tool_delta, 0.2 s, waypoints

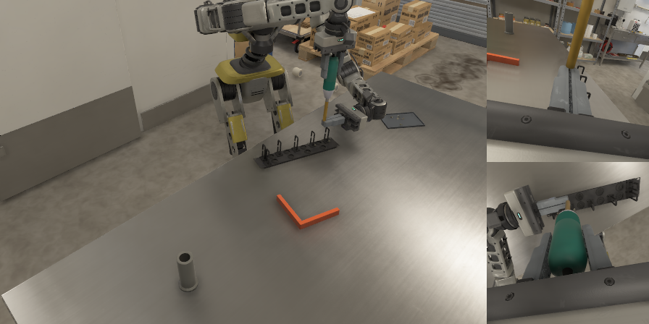R 259 524 1092, 1 100 -1, -91 0 -41, 36. L 269 702 1094, -90 -2 -43, -43 0 90, 1. Base. Camera 1590, 0 62 78, 100 0 0

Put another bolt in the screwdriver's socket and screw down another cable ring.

R499500499500499500490 L500500500500500500499 B500500500
